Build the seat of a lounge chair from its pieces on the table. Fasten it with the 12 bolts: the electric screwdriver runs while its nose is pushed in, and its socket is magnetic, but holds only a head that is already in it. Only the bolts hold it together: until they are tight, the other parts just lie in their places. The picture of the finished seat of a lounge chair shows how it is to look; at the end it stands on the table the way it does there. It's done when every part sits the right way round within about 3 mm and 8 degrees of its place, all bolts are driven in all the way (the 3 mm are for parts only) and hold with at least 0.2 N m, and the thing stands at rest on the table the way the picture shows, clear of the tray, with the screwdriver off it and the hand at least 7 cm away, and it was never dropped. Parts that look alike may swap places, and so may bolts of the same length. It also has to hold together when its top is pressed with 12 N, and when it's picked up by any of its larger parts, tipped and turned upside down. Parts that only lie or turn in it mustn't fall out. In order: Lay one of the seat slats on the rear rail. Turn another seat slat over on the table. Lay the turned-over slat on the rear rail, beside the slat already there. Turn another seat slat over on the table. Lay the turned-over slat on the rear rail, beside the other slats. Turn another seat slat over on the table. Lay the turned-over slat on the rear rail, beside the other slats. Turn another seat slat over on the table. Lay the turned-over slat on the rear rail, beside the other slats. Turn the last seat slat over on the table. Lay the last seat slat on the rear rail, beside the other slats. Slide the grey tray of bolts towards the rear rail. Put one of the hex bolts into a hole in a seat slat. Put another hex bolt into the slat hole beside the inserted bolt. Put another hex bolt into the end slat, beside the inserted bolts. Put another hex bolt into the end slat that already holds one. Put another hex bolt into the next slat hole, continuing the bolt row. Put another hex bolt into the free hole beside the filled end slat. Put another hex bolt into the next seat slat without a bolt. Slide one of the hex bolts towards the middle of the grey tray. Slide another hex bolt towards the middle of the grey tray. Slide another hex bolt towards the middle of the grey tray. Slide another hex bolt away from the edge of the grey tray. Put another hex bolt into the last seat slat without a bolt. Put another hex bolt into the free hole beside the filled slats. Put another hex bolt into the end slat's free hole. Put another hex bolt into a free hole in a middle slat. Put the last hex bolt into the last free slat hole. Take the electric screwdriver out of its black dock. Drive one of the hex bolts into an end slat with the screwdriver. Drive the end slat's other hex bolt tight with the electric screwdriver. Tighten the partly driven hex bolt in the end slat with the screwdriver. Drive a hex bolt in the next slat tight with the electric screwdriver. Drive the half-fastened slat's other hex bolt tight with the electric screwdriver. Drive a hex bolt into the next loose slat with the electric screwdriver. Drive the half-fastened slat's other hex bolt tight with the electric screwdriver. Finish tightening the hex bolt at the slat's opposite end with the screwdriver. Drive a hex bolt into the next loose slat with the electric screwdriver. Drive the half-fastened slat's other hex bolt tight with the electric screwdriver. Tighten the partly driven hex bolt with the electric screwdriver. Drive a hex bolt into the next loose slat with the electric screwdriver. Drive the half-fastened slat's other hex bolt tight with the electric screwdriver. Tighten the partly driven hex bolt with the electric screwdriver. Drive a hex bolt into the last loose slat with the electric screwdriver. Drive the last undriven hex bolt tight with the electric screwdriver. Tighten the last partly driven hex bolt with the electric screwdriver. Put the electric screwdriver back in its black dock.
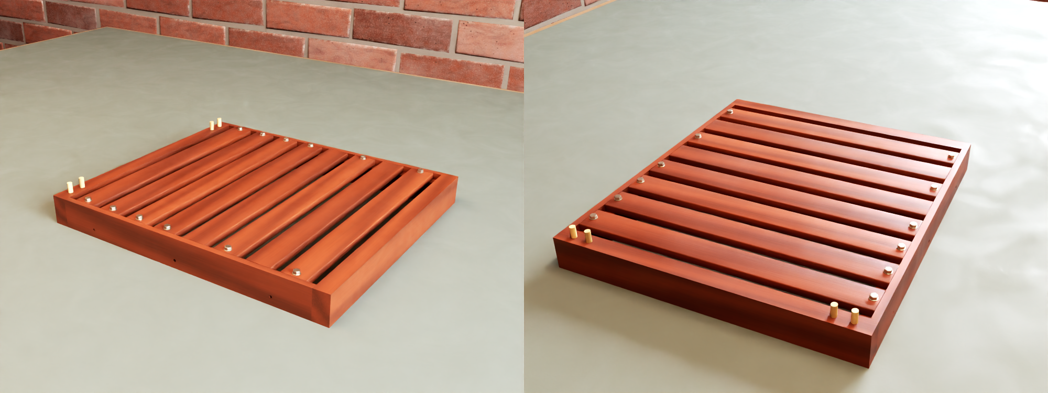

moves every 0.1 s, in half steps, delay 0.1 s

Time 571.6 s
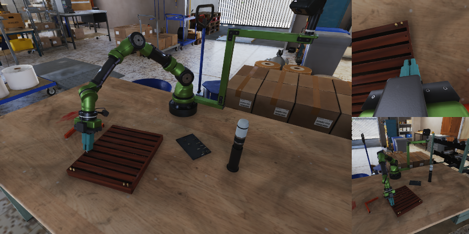C533 R409636398489594467405500530006e455545472

R502502501
R500502500
hold
R498502499
hold
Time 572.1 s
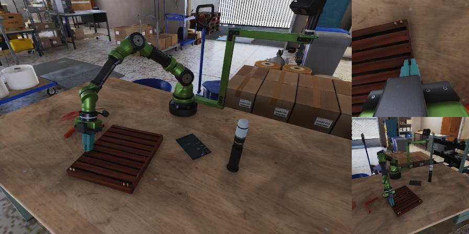C533 R409637398489594467405500531006e454545472

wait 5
R500500500500500500514
R500500500500500500505
hold
hold
hold
hold
